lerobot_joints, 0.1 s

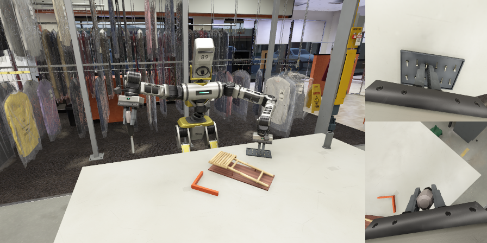R joints 124 63 -109 70 86 -89 38, 523 -511 316, 32 -20 -93, -55 -83 -1, 27. L joints 69 51 -84 94 -104 81 8, 460 258 15, 0 0 -100, -58 -81 0, 8. Torso joints 350. Base. Camera 1436 -471 630, -92 22 -34, 24 97 -2
{"right_j1.pos": 124.3, "right_j2.pos": 62.8, "right_j3.pos": -108.8, "right_j4.pos": 69.8, "right_j5.pos": 86.5, "right_j6.pos": -89.0, "right_j7.pos": 37.8, "right_grip.pos": 25, "left_j1.pos": 69.0, "left_j2.pos": 50.9, "left_j3.pos": -83.5, "left_j4.pos": 94.2, "left_j5.pos": -103.8, "left_j6.pos": 81.1, "left_j7.pos": 8.2, "left_grip.pos": 8, "t1.pos": 349.6, "forward.pos": 0.0, "left.pos": 0.0, "turn_left.pos": 0.0}

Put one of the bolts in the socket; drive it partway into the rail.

{"right_j1.pos": 124.4, "right_j2.pos": 62.8, "right_j3.pos": -108.8, "right_j4.pos": 69.9, "right_j5.pos": 86.5, "right_j6.pos": -89.1, "right_j7.pos": 37.8, "right_grip.pos": 0, "left_j1.pos": 69.1, "left_j2.pos": 50.9, "left_j3.pos": -83.6, "left_j4.pos": 94.4, "left_j5.pos": -104.1, "left_j6.pos": 81.2, "left_j7.pos": 8.5, "left_grip.pos": 7, "t1.pos": 349.6, "forward.pos": 0.0, "left.pos": 0.0, "turn_left.pos": 0.0}
